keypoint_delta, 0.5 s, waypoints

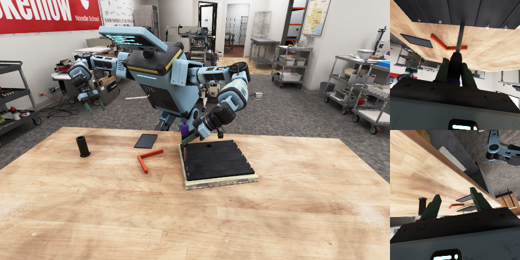R -601 480 1149, 51 79 -35, 56 0 83, 70. L -39 447 748, -77 63 5, -7 0 -100, 29. Base. Camera 594, 0 47 88, 100 -1 0

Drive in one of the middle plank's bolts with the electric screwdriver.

R501500499500500500499500501 L499503499504502531500502473 B500500500
